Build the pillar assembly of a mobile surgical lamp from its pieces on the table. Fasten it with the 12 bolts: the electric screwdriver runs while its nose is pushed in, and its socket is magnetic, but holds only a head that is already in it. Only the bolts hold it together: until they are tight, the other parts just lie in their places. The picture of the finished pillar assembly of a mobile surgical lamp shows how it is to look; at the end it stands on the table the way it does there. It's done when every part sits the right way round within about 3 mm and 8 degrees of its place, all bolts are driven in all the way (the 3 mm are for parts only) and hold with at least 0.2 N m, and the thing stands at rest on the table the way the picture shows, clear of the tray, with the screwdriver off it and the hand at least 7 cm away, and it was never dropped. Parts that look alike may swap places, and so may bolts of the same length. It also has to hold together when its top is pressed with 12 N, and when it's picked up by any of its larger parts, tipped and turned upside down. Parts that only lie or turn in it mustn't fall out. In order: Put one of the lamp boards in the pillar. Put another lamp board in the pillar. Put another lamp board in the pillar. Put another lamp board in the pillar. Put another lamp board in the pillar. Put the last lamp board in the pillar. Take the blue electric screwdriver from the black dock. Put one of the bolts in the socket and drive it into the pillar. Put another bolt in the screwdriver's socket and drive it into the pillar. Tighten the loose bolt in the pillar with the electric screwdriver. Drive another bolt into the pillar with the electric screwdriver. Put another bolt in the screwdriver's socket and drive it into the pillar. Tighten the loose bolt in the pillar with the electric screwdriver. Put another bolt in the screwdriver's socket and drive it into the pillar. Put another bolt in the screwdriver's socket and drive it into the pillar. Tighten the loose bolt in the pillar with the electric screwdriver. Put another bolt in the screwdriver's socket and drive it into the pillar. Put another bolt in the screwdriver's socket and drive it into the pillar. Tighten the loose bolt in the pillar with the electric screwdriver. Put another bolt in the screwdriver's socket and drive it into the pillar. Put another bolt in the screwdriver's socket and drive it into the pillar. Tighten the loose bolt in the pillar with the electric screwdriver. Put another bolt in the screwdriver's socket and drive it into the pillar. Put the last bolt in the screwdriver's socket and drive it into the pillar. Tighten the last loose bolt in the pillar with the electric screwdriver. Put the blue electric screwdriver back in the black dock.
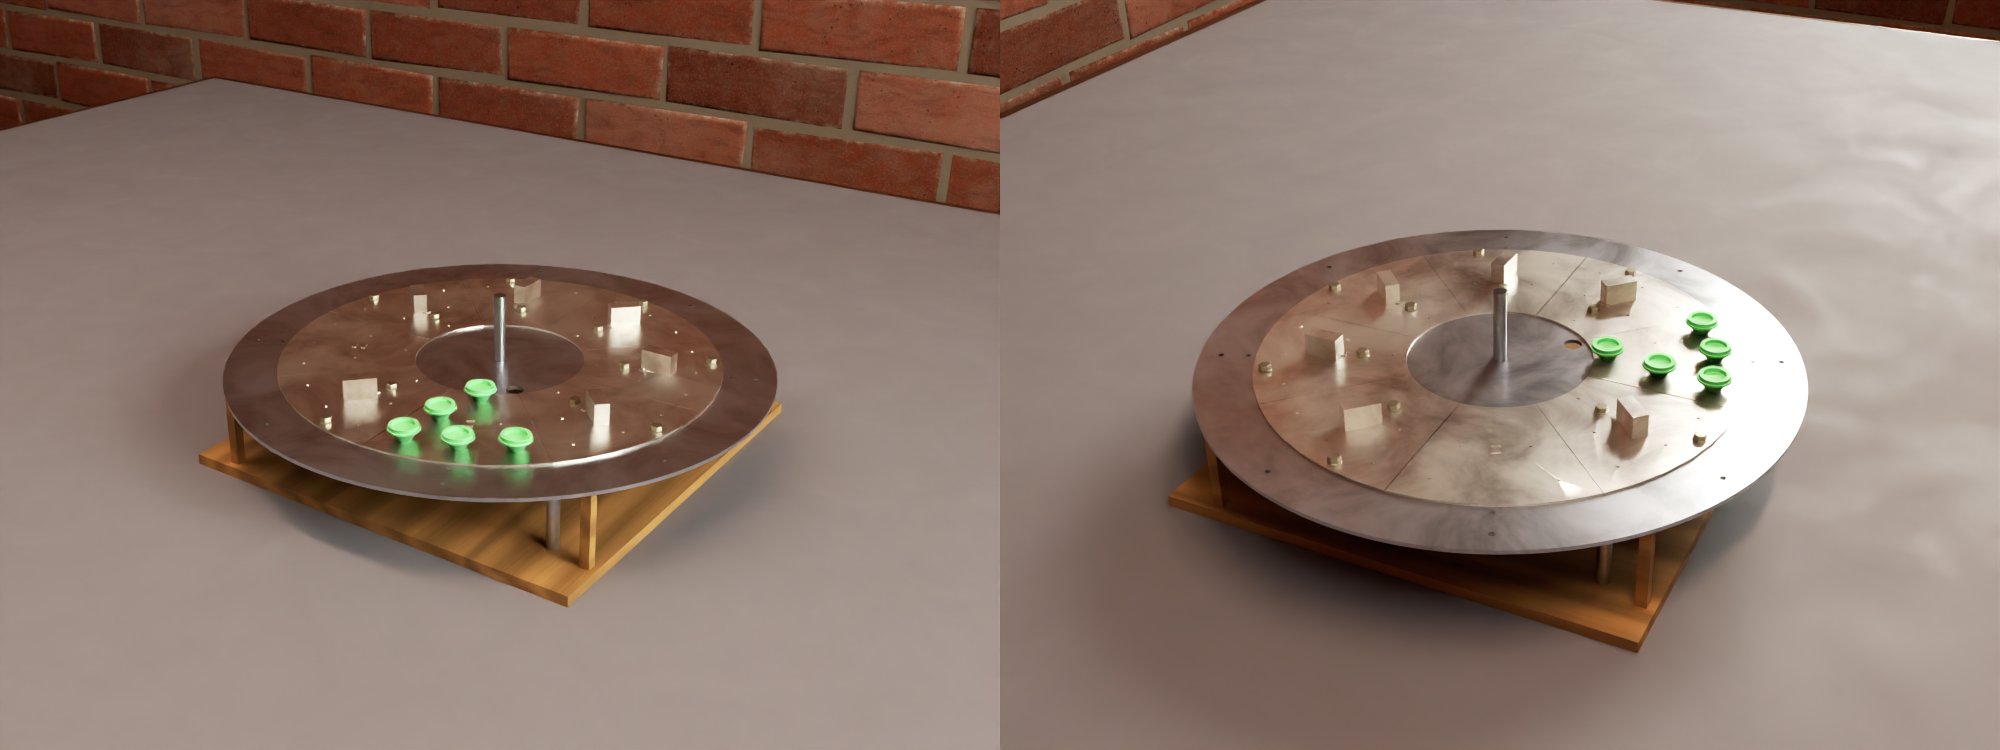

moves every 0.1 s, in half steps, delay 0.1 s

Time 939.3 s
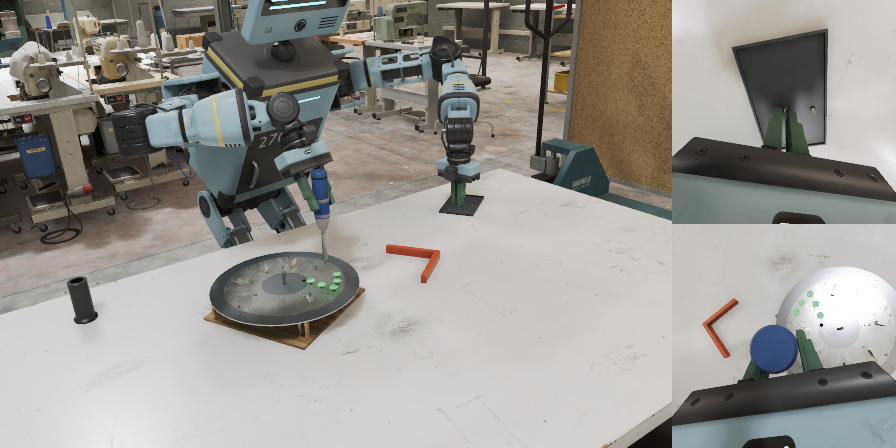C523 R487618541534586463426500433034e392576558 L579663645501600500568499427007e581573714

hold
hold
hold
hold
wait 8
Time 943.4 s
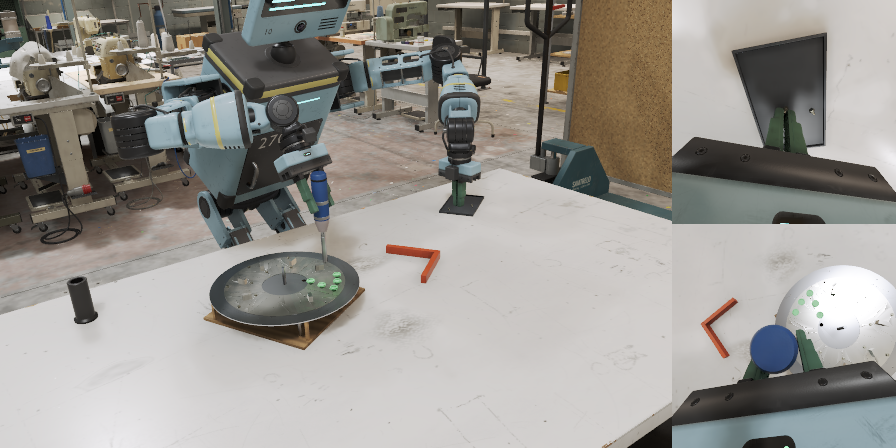C523 R487619541534587463426501433034e391577558 L579663646500600500568499427004e581574716

hold
R500498502
hold
hold
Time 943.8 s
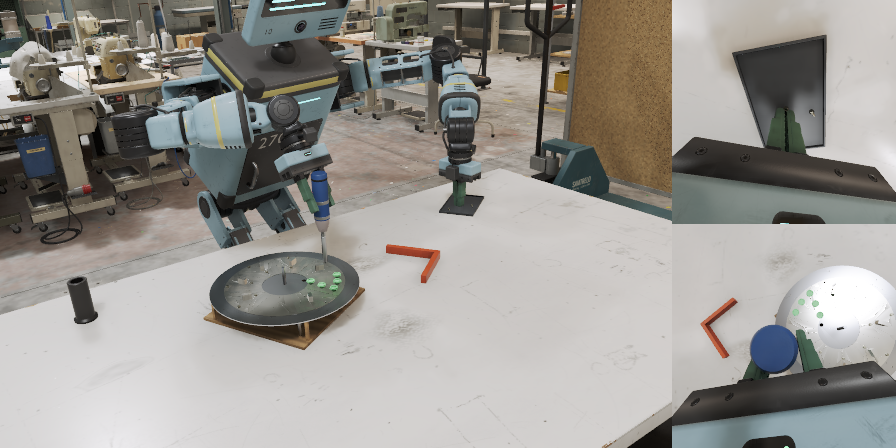C523 R487619541533587463426500433034e392577558 L580663646500600500568500427002e581574716

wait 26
R500502500
R500506500
R500510500
R500512500
R500512498
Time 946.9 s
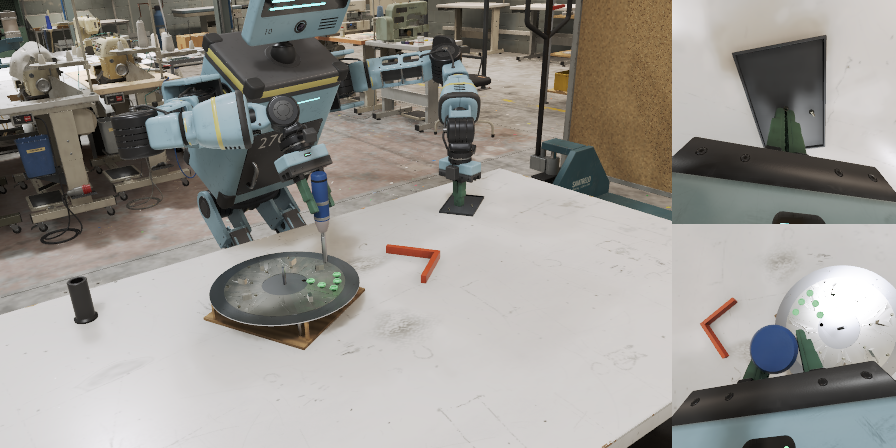C523 R487619541534586462426500433034e392577558 L580663646500600499568499427002e581574716

hold
hold
hold
hold
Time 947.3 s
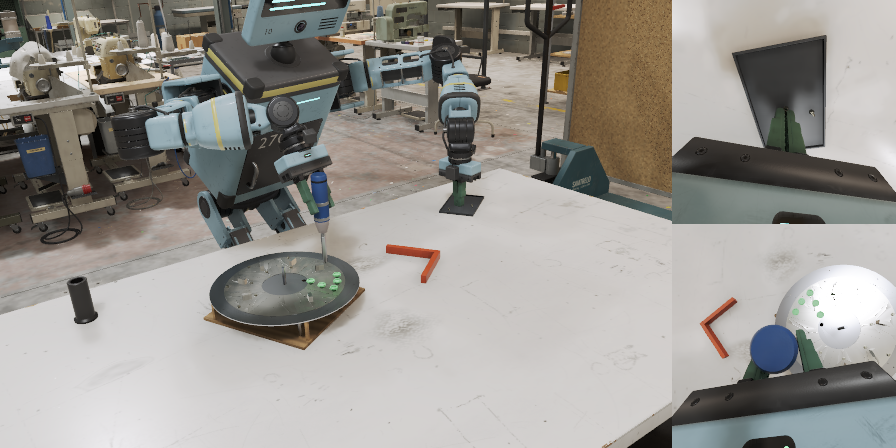C523 R487620541534586463426500433034e391577558 L580663646500600499568499427002e581574716

hold
hold
hold
hold
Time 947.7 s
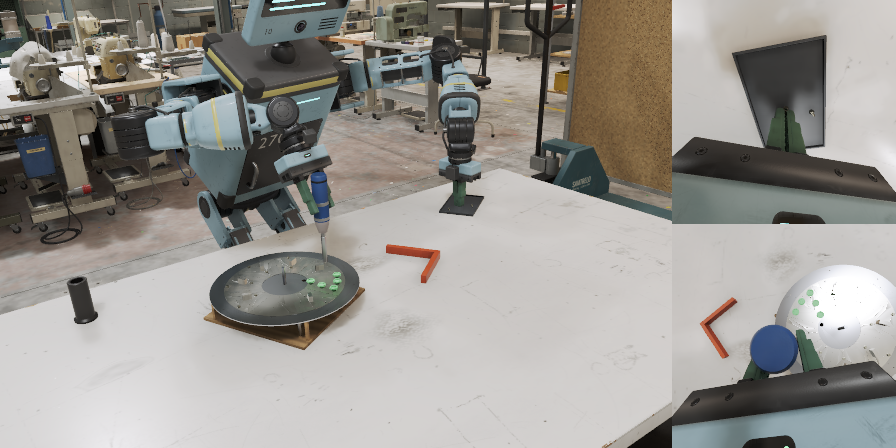C523 R487620541534586463426500433034e391577558 L580663646500600499568499427002e581574716

hold
hold
R502510500
hold
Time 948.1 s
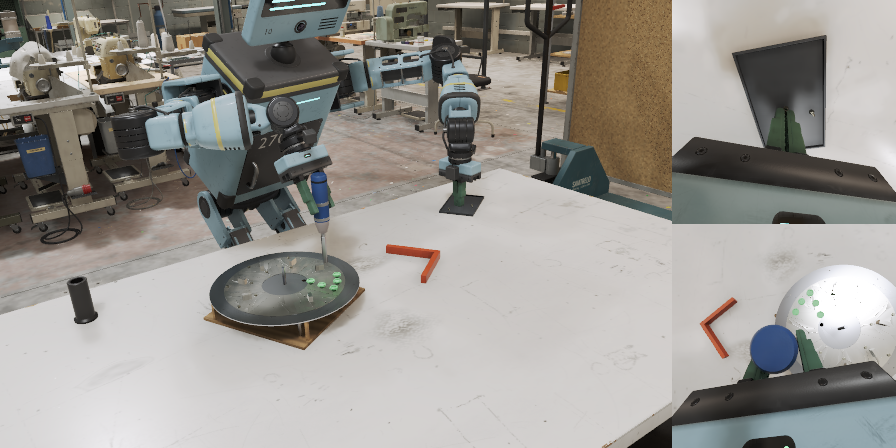C523 R487620541534586463426500433034e391577558 L580663646500600500568499427002e581574716

R500508498
R500506498
R500504498
R502500500
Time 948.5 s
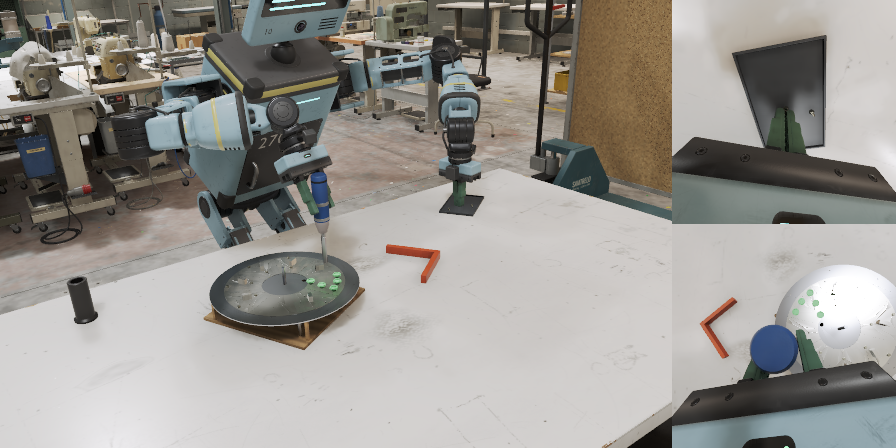C523 R487620541534586463426500433034e391577558 L580663646500600500568499427002e581574716

R502498500
hold
R500500498
hold
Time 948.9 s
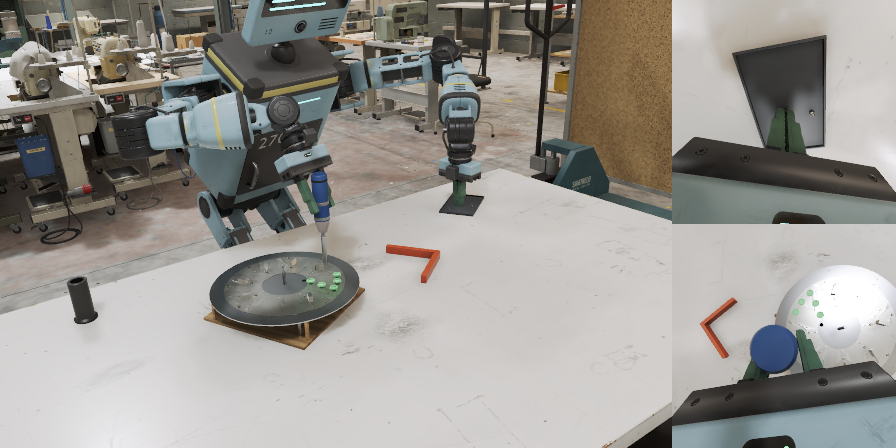C523 R487619541533587463426500433034e392577558 L580663646500600500568500427002e581574716

hold
hold
hold
hold
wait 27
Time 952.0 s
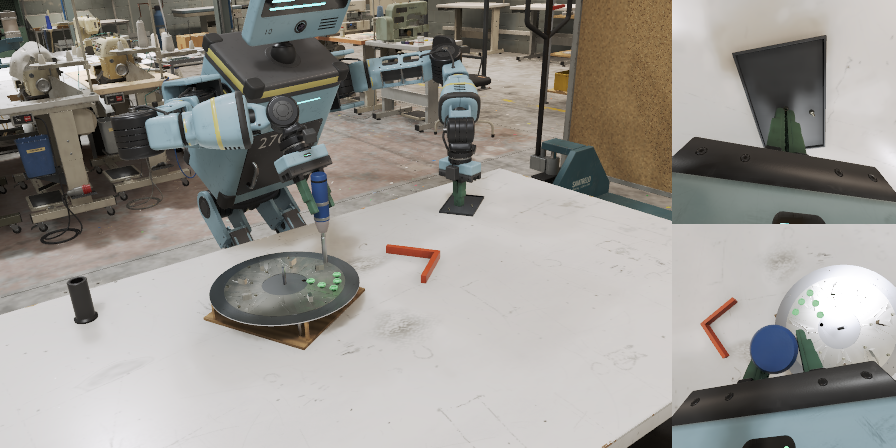C523 R487619541534587463426500433034e391577558 L580663646500600500568500427002e581574716

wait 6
R500500502
R500498502
hold
R500496500
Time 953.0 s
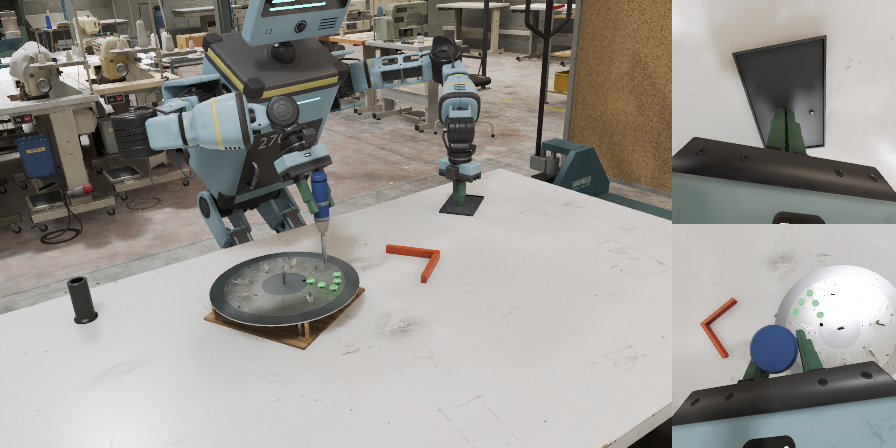C523 R487619541534586463426500433034e391577558 L580663646500600500568500427002e581574716

hold
R502494500
hold
R500494502
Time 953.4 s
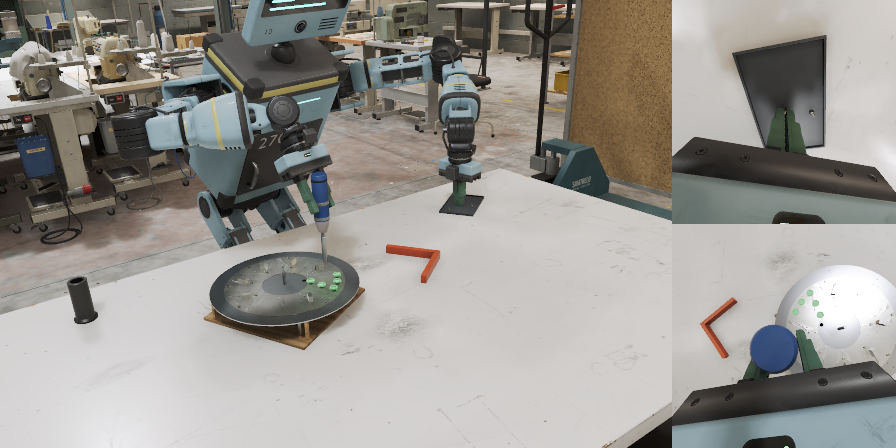C523 R487619541533587463426500433034e392577558 L580663646500600500568500427002e581574716

R498492502
R496492501
R498496500
hold
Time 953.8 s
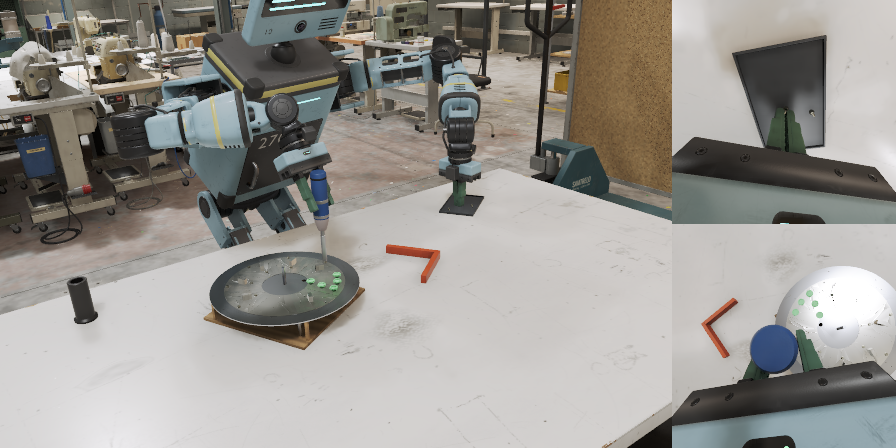C523 R487618541534586463426500433034e391577558 L580663646500600500568500427002e581574716

hold
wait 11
L500494500
L498484500500502500500
R500490500 L495466495498508502500
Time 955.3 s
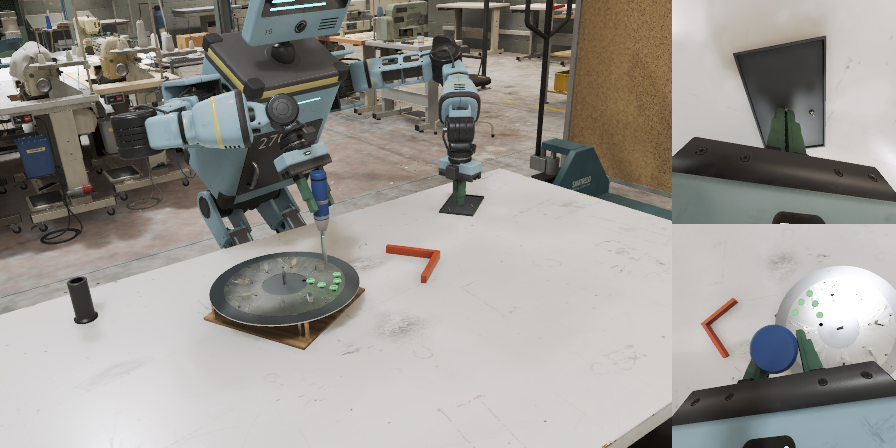C523 R487619541534587463426500433034e391577558 L580662647500600500568500427002e581574716

R500480500 L489452488495516505500
R500460500 L481456480488536509500
R500442502 L469470472481556514500
R509430512 L462482467475568516500
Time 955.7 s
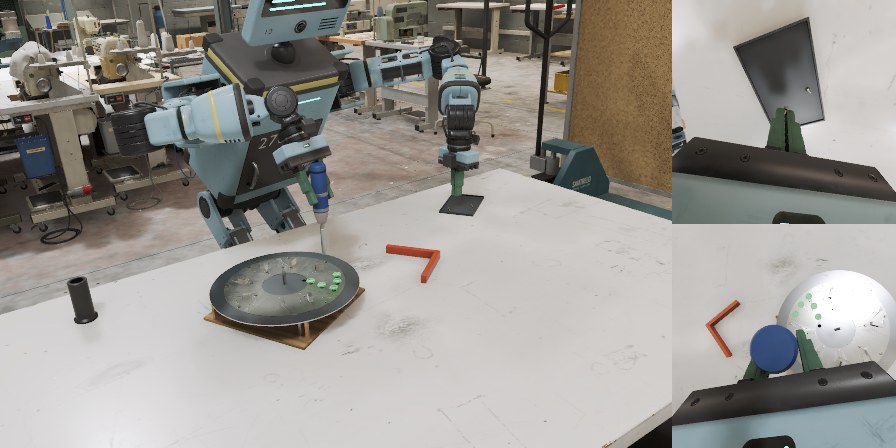C523 R487613541534587463426500433034e392575558 L576654643495600494552498414002e581572719

R521432528 L460486466470570515500e502516510
R537444547 L459488464468570511500
R553458564 L461488463465570508500
R559470573 L460490466462568504500
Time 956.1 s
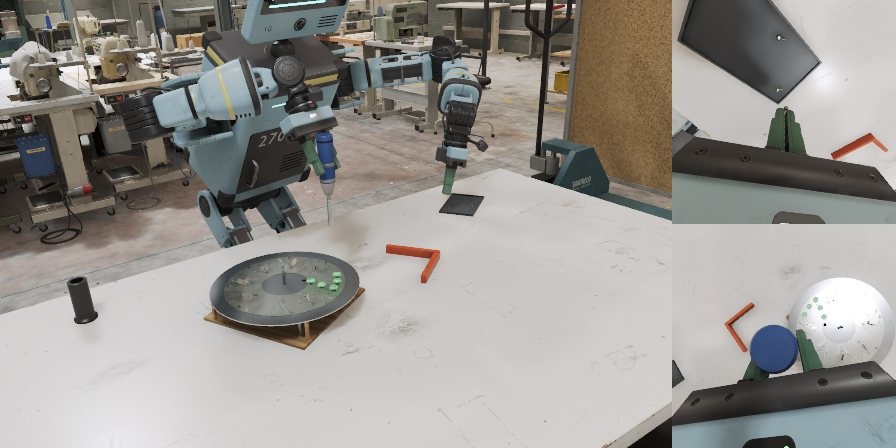C523 R493600549534587463426500433034e398568558 L567650635478595480502480402002e582575721

R557468572 L459482464458566503500
R557468572e573466515 L457480464455566502500
R559468571 L460480466452564498500e501528506
R559468571 L463478469450562497500
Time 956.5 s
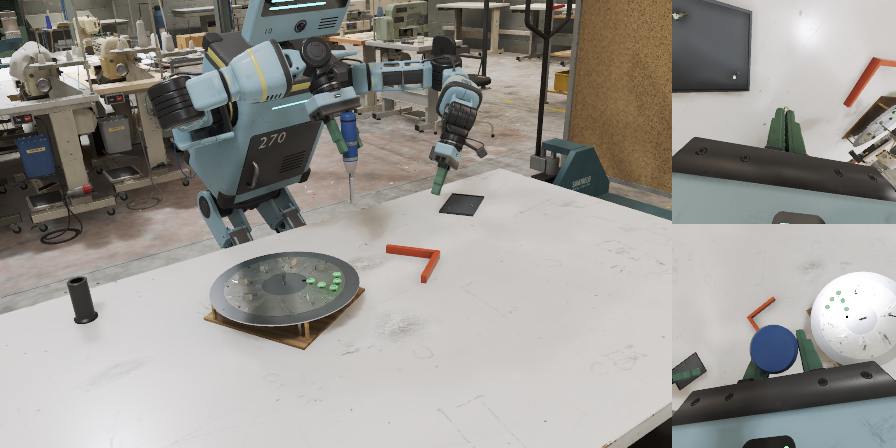C523 R505593564533587463426500433034e414562560 L558647628462586466457452424002e582582722

R559462573 L464474467447560493500
R557470573 L465480469445556492500
R559468573 L466474467443554490500
R556474568 L469474470440550489500
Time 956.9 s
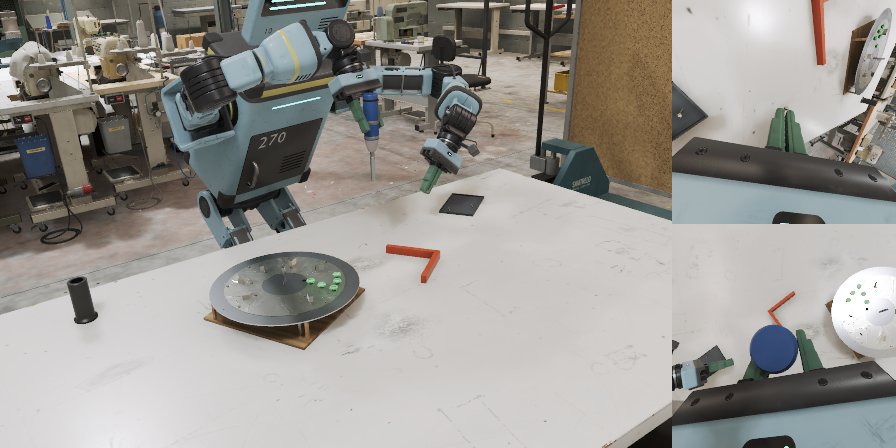C523 R518586580533587463426500433034e431555565 L550642621449572454430434473002e582589722

R551478565 L467474472439546485500
R545486558 L467472472437544483500
R540494551 L468470474435542482500
R537504545 L470470476432538480500e491542498
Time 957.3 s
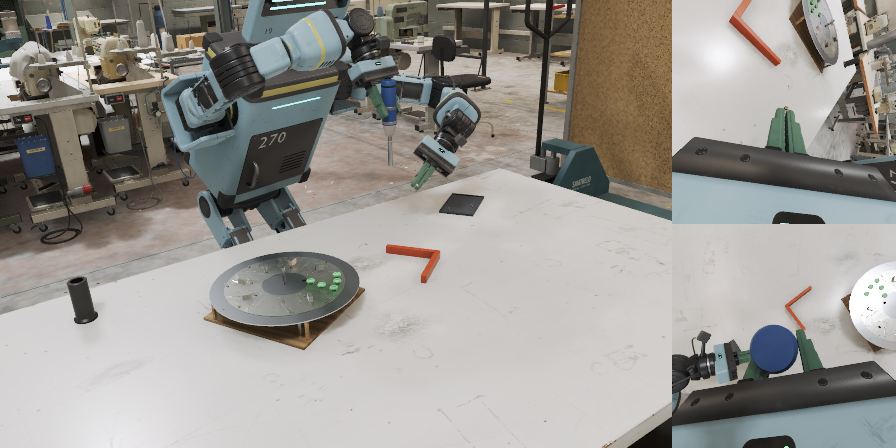C523 R529583594533587463426500433034e445551574 L543635614438555444423443529002e581598722

R534508542 L472468475432534480500
R529512537 L474466477432528480500
R523514530 L477468478436524479500
R515512521 L482476483449518483500
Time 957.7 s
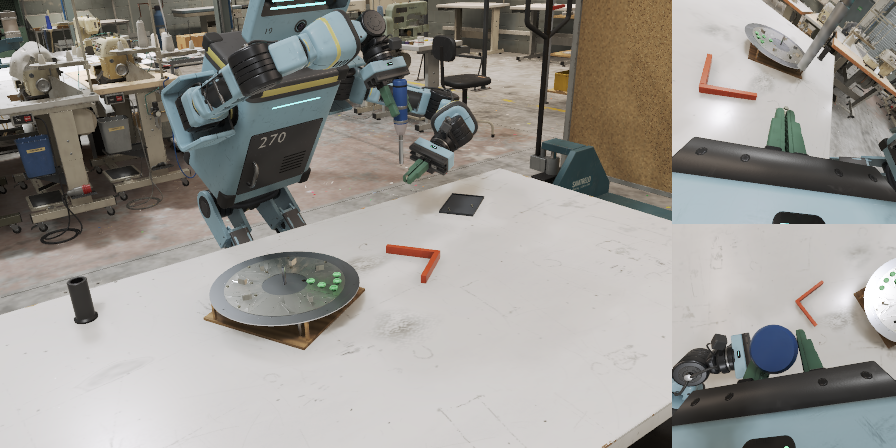C523 R536585602534587463426500433034e454550580 L538629609431535437429480567002e579608721

R509506514 L488484490467510489500
R506500507 L493492497483504496500
hold
hold
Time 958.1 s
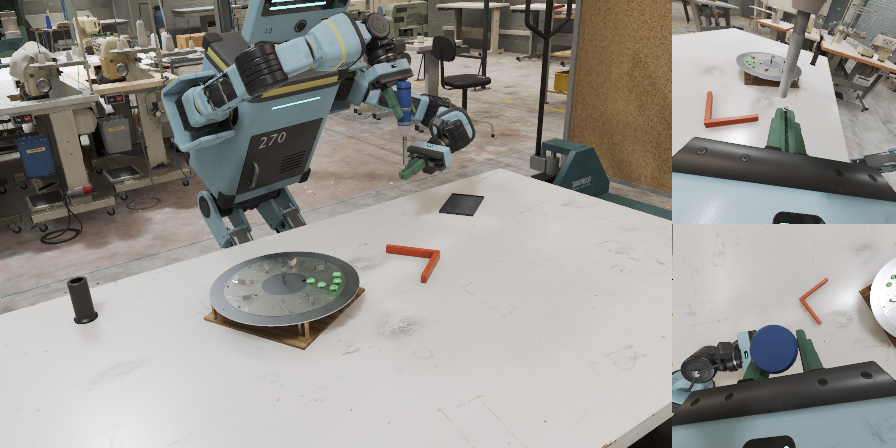C523 R538586605534587463426500433034e457551583 L535625608428526435433500574002e576614720

hold
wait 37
R498502502
R495508503
R491514504
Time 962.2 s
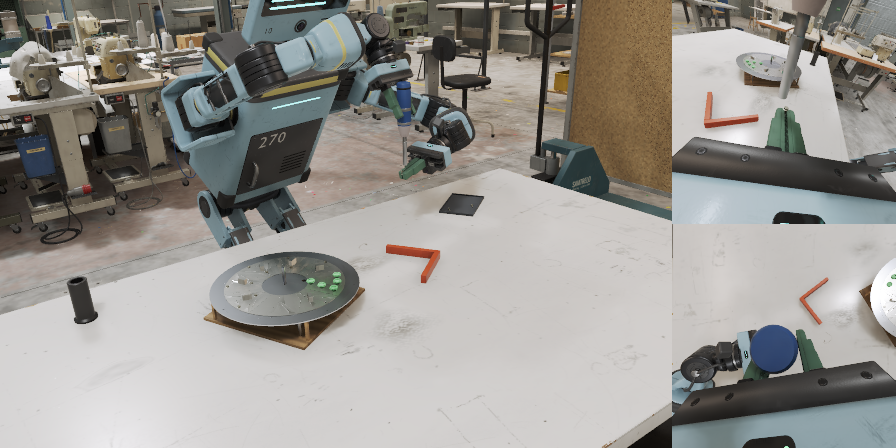C523 R538587605534587463426500433034e457551583 L535625608428526435433500574002e576614720

R493514506
R495512505
R497510503 L500498500
R498508500
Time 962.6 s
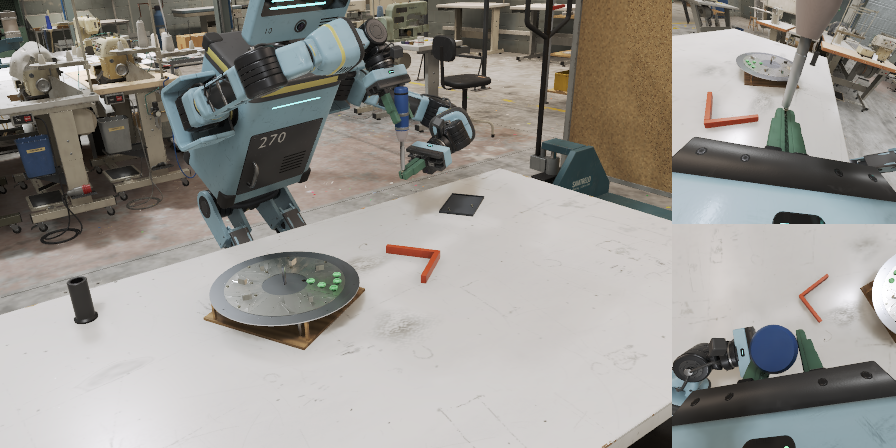C523 R537590606534586463426500433034e456552582 L535625608428526435433500574002e576614720

hold
L500498500
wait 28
R498500502
R497500505
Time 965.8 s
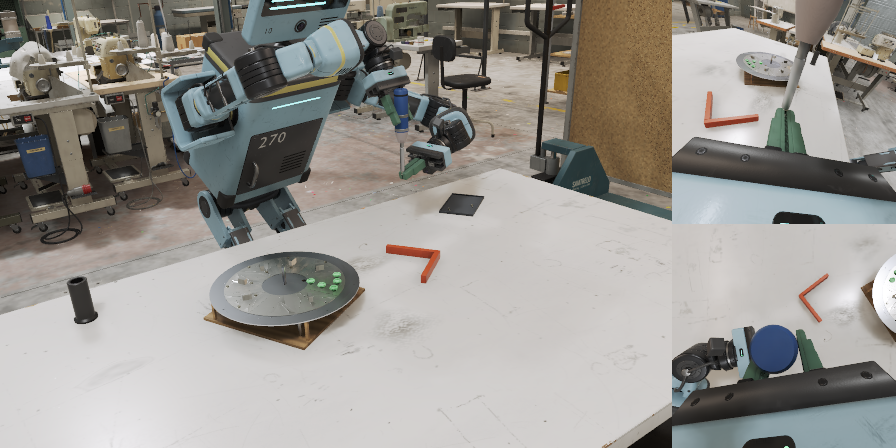C523 R537591606534586463426500433034e456553581 L535626608428526435433500574002e576614720

hold
R498500500
R500500498
R501500496
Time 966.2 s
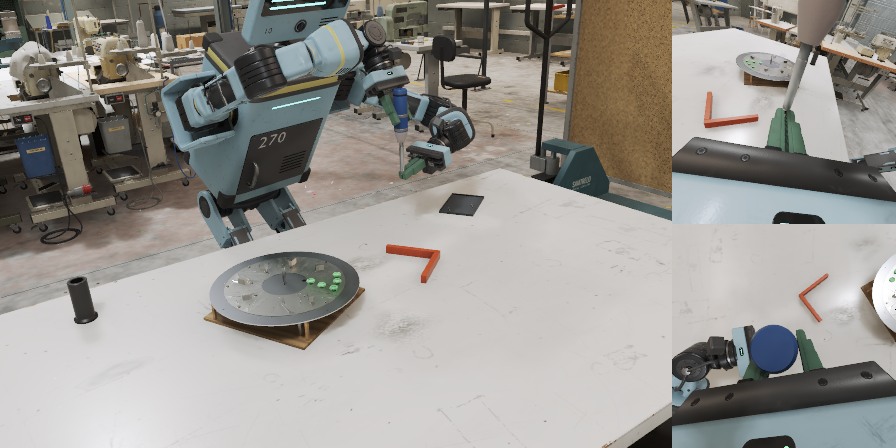C523 R536591607534586462426500433034e456553581 L535625608428526435433500574002e576614720

R502500498500500502500
R502500502
hold
R501498504
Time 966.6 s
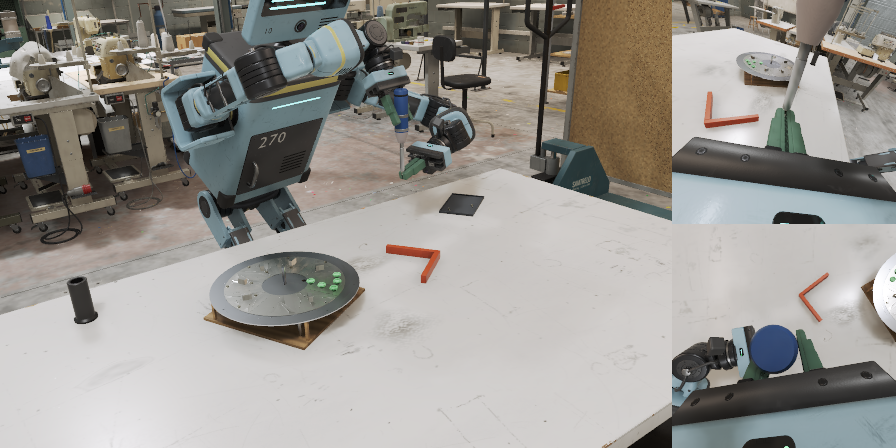C523 R537591606533587463426500433034e456553581 L535626607428526435433500574002e576614720

R498500502
R497500503
R496500501
R496500499
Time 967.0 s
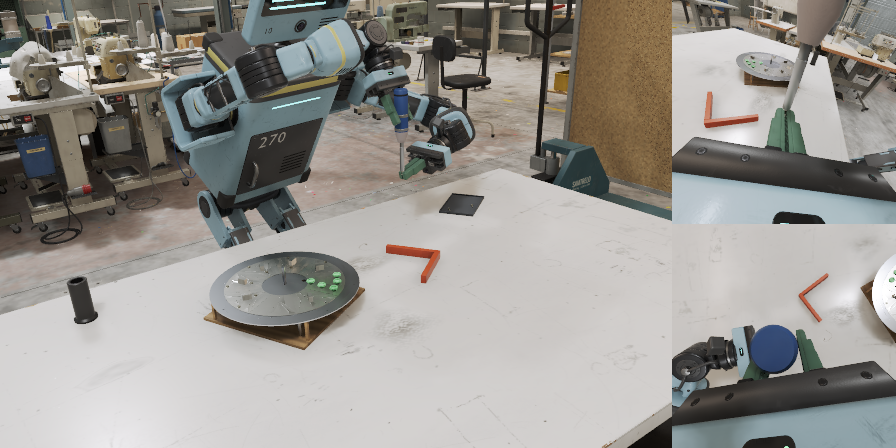C523 R537591607534586462426500433034e457553582 L535626608428526435433500574002e576614720

R498500498
R502500500
hold
R500500500
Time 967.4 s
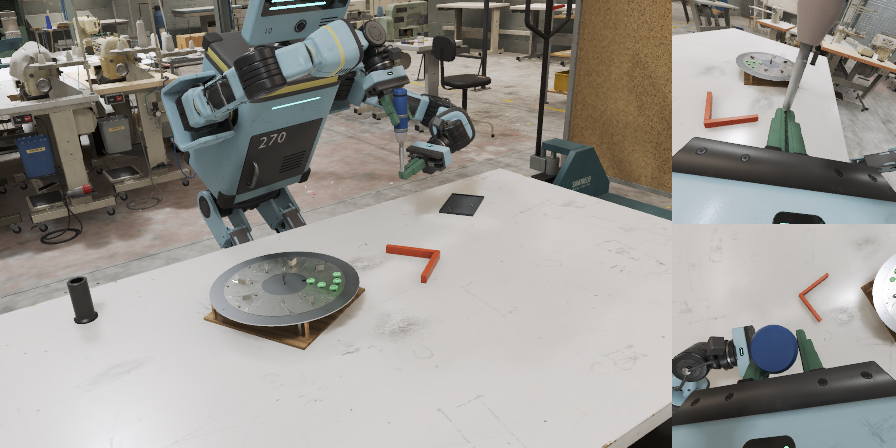C523 R536591606534586463426500433034e456553581 L535626608428526435433500574002e576614720

hold
hold
hold
hold
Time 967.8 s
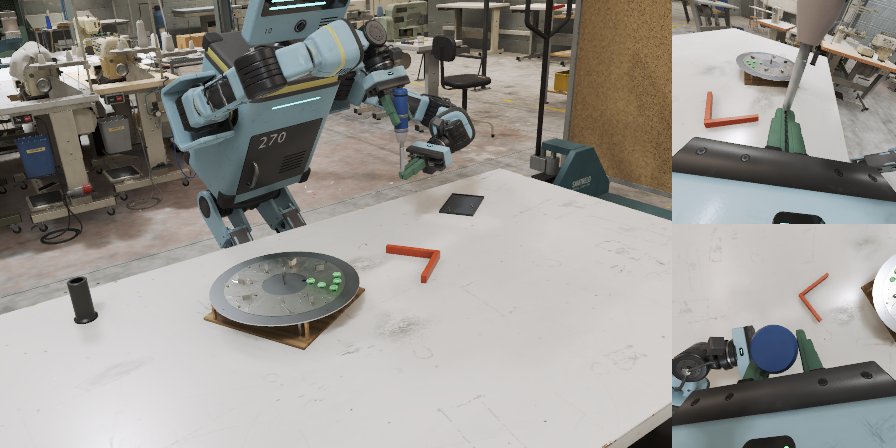C523 R537591606534587463426500433034e456553581 L535626608428526435433500574002e576614720

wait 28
R498502500
R498504500
R500508500 L498496500
R500510500 L498496498498500500500
R498508500 L498494498495500503500
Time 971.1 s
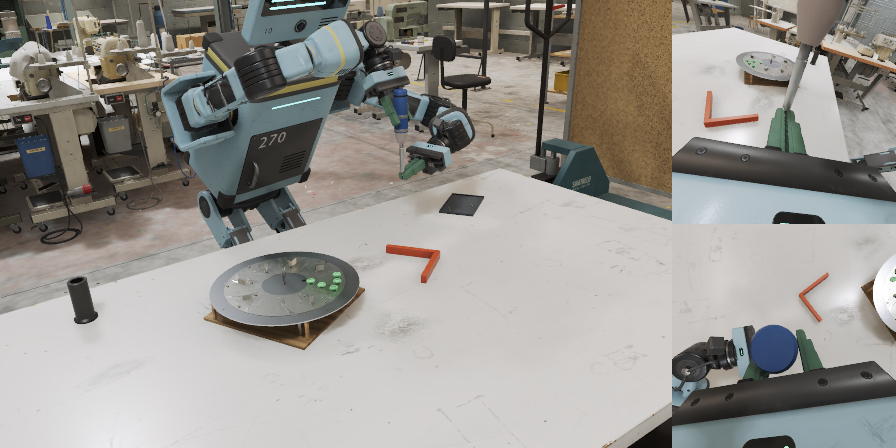C523 R536591606534587463426500433034e456553581 L535626608428526435433500574002e576614720

L500494500492500508500
R500506502 L500492500488500513500
L498494498483500518500
L496496499482500520500
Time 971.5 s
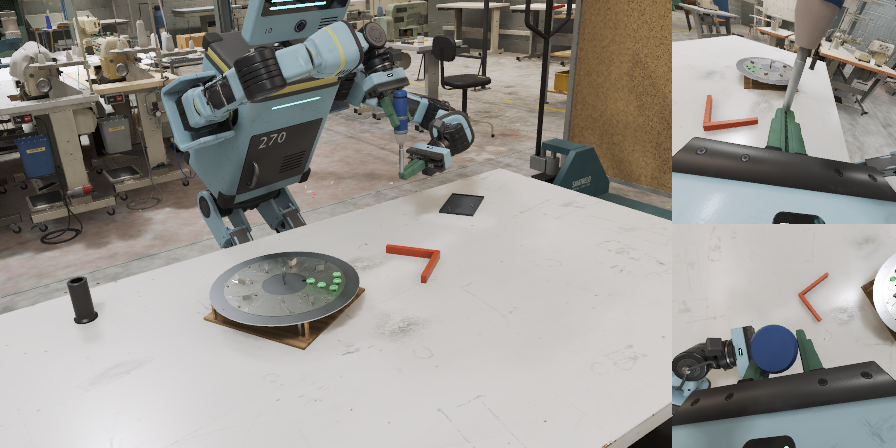C523 R536592606534586463426500433034e456553581 L535625607427520434433501574002e575617721

L498496498483500518500
R500504500 L498496498487500515500
L498496498490500510500
R500502500 L498494498495500505500
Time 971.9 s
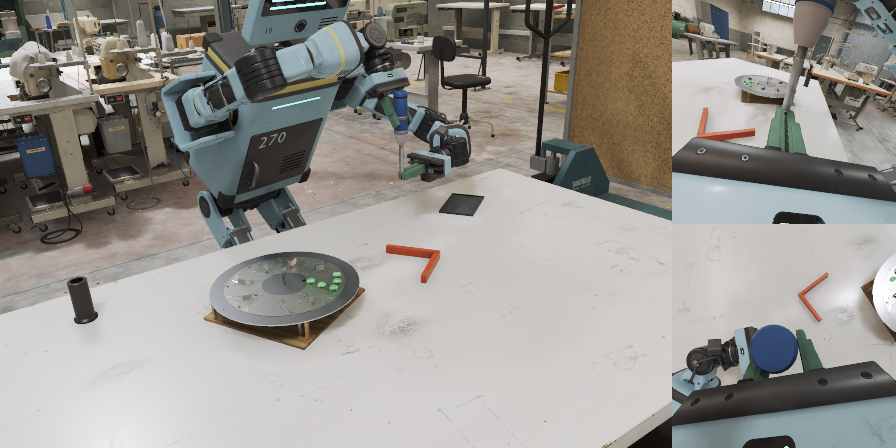C523 R536592607533586463426500433034e456553581 L535625607426503433433500574002e571625721

R500500500
R500496500 L500496500
R502494500
hold
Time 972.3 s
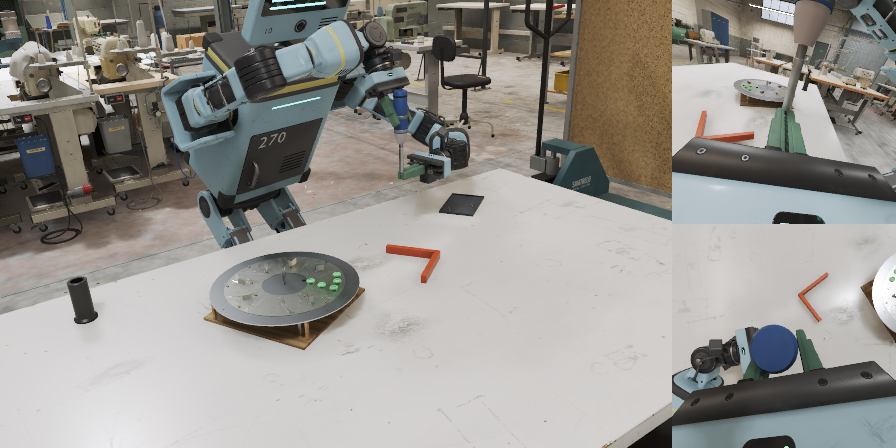C523 R536591606533587463426500433034e456553581 L535625607426501433433500574002e570627721

hold
hold
hold
hold
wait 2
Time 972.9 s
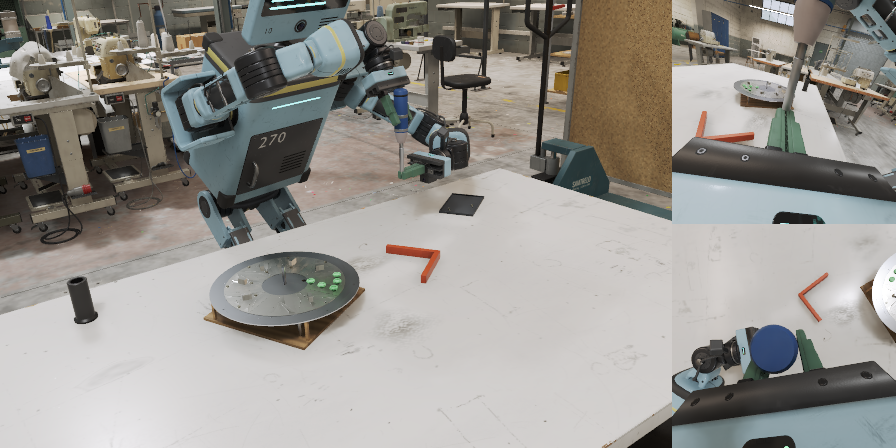C523 R536591606533587463426500433034e456553581 L535625607426500433433500574001e570627721

hold
hold
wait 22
L498500500500500500514
L498500500500500500510
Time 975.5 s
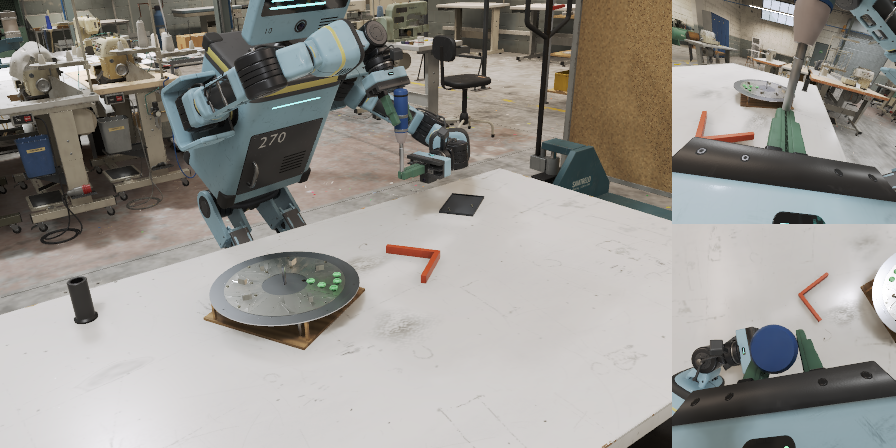C523 R536591606533587463426500433034e456553581 L535625607426500433433500574001e570627721

L500500500
hold
hold
hold
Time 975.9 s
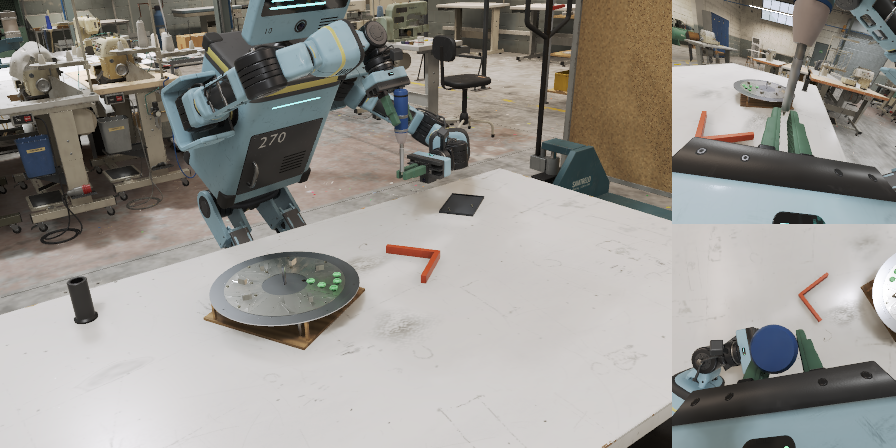C523 R537591606533587463426500433034e456553581 L535625607426500433433500574011e570627721

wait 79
R498494502 L502500502
R498488500 L508502507
R498484498 L513510513505500495500
R492484490 L519526520517500482500e524462517
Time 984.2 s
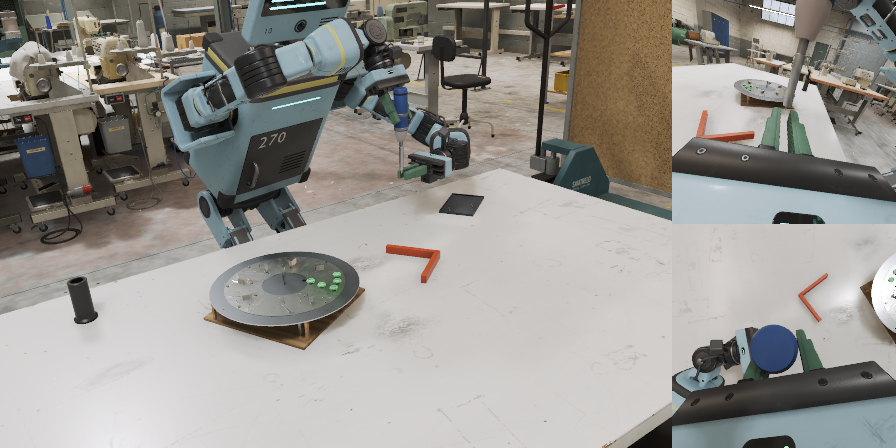C523 R536590606533587463426500433034e456553581 L536625608426501433433500574011e570627721

R483488477e477492487 L524538523530500467500
R469498460 L523546522541502454500
R455506444 L523548520547502445500
R446512432 L530548524545504437500
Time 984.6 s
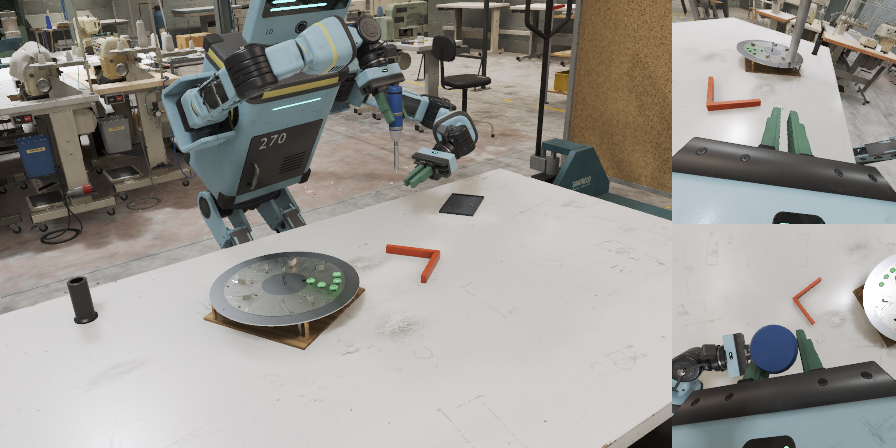C523 R531589600533587463426500433034e451552578 L540634613430537438434500575011e576615724

R442514425 L538542533539510434500
R442514423 L545530537526522433500
R442516423 L545522535510536434500
R442514423 L539514530496548444500e505468495
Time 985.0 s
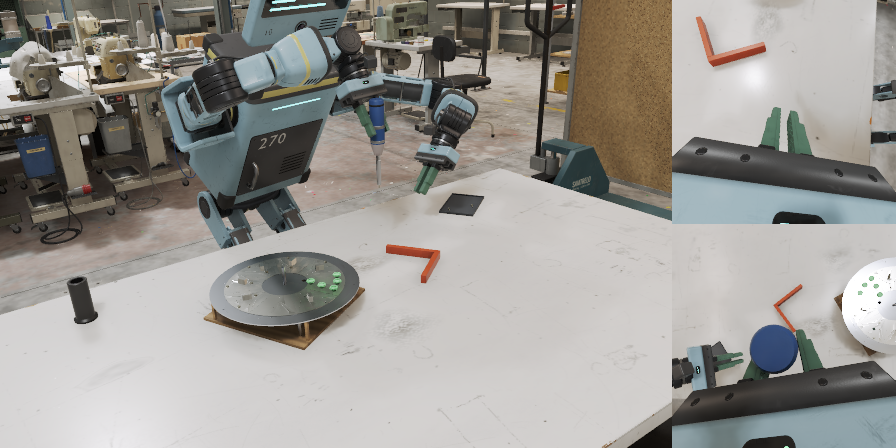C523 R519592583534587463426500433034e436556567 L549642619454578458446513583011e581599720

R442514423 L535510527487558452500
R442514425e421518476 L531508522482564457500
R442512425 L529508520483566461500
R442510423 L529506518484566465500
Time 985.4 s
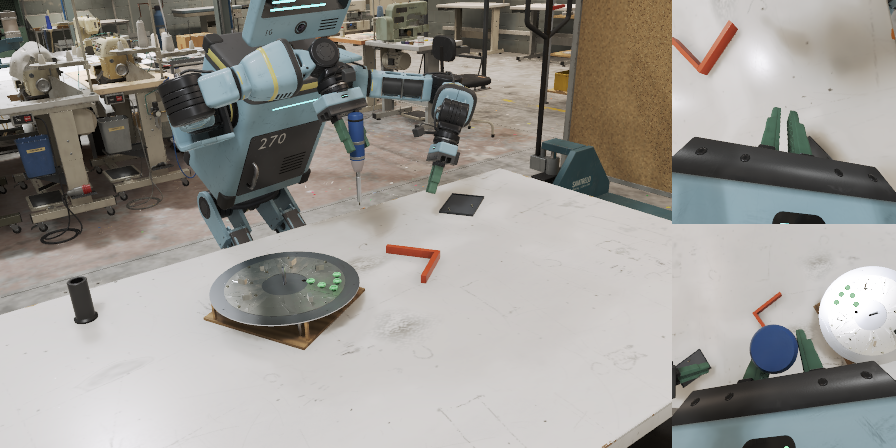C523 R506596567534587463426500433034e419561561 L557644625468589466495534594011e582594720

R440512421 L529506518484568465500
R440514421 L527506519486570464500
R440514421 L527504521488570464503e502488508
R442512423e433516502 L529504520490568465500
